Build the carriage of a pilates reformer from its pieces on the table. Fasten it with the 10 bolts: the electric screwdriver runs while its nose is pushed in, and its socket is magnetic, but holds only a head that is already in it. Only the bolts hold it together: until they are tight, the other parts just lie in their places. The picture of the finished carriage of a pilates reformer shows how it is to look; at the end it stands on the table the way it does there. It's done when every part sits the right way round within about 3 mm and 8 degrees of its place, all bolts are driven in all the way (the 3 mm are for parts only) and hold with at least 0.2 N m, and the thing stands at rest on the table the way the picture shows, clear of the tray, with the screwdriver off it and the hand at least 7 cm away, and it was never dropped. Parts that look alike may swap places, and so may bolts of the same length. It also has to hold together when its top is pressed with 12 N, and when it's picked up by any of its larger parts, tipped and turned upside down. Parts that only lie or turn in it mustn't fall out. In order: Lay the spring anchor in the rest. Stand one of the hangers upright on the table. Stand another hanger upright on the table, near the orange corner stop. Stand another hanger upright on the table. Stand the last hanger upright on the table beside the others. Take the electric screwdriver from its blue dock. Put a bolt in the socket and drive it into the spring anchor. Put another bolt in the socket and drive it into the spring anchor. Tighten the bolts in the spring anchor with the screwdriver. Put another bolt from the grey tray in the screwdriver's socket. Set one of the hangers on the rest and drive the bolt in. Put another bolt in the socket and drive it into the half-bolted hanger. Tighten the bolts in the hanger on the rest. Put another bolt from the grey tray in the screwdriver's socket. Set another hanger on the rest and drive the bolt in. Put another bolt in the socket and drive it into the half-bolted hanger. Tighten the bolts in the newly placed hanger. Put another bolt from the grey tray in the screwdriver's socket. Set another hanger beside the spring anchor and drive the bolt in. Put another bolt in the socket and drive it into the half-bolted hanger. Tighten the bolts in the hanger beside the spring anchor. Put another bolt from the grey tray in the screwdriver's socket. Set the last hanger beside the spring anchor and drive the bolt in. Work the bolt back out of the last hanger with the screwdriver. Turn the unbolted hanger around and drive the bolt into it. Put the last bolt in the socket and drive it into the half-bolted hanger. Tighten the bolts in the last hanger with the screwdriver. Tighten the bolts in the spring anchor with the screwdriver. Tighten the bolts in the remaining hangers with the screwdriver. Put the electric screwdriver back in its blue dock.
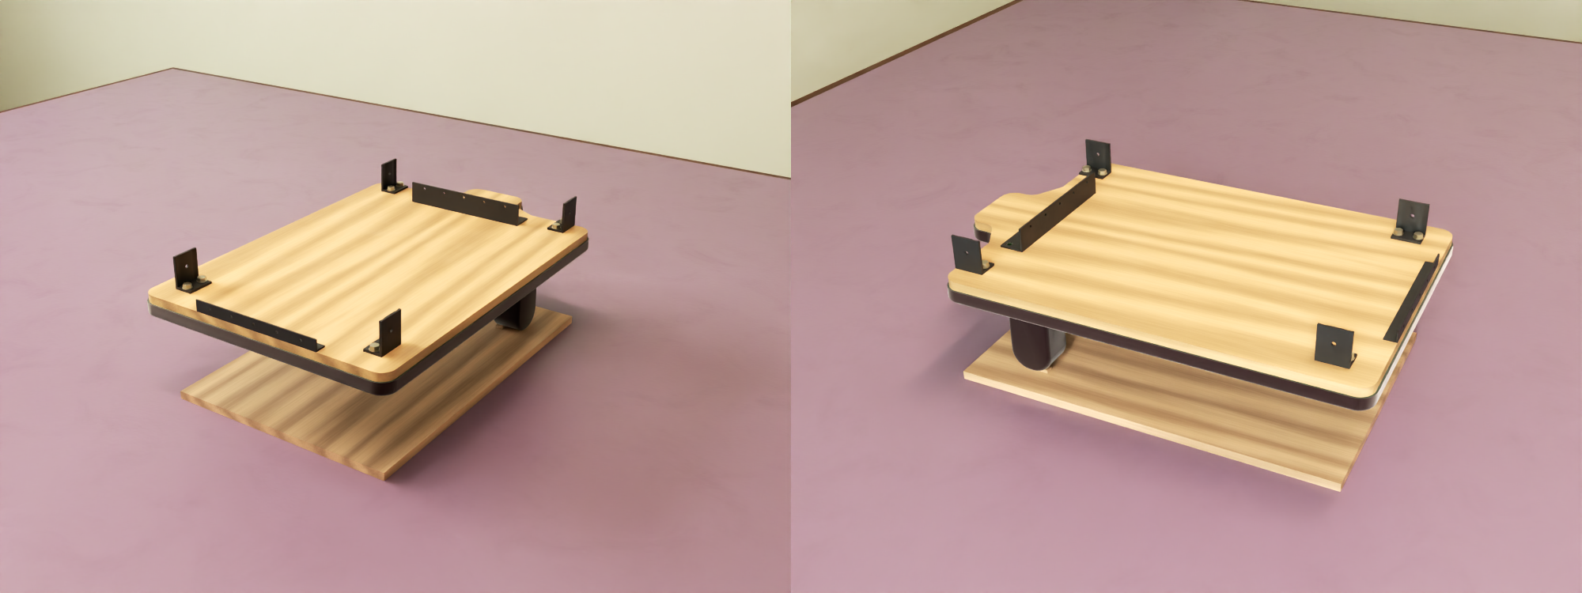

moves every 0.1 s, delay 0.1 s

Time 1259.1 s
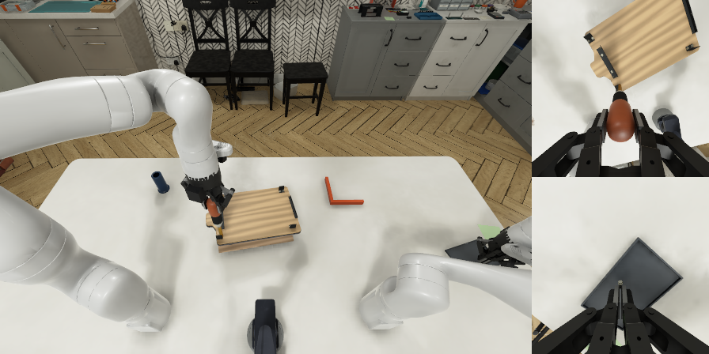C550 R681696323501600500417501555002e669580254 L466636336500600499595499468034e416528283

L500502500
L500502500
L500503500
L501503501
L501503500
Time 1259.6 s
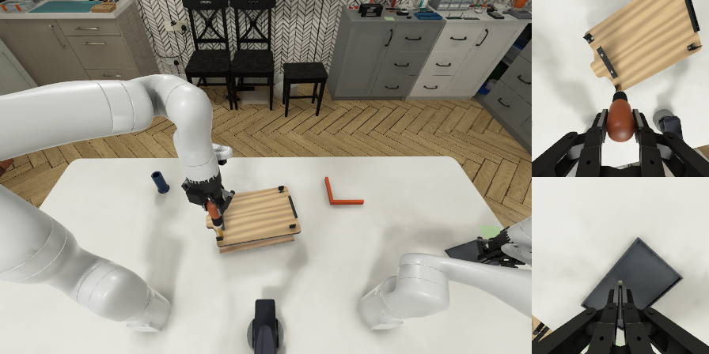C550 R681696323501600500417501555002e669580254 L466638336500600499595499469034e417528284

L501502500
L501502500
hold
hold
hold
